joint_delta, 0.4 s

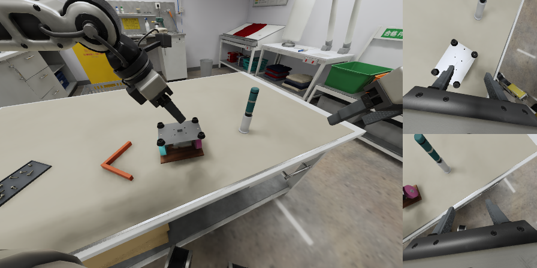R joints 119 69 -93 121 -86 83 39, 428 -249 245, 45 12 -88, 25 -97 0, 70. L joints 137 58 -119 124 -72 61 17, 409 161 219, 34 -32 -88, -69 -72 0, 69. Torso joints 294. Base. Head 13 42. Camera 122 19 414, 73 17 -67, 22 -98 0

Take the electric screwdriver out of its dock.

R485493500501478465490504 L513541490525481517519504 B500500500 E500500
